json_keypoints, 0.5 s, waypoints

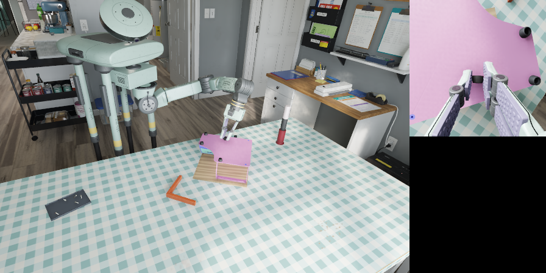R 716 39 154, -10 -35 -93, -98 -13 16, 17. Base. Camera 1198 -884 777, -47 71 -52, 83 56 3
{"arm": {"points": [728.5, 81.1, 265.6, 733.9, 41.3, 151.0, 698.2, 36.4, 156.9]}, "base": [0.0, 0.0, 0.000]}

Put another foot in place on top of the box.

{"arm": {"points": [732.2, -0.3, 267.7, 731.8, 31.2, 151.0, 703.2, 27.5, 153.7]}, "base": [0.0, 0.2, 0.000]}
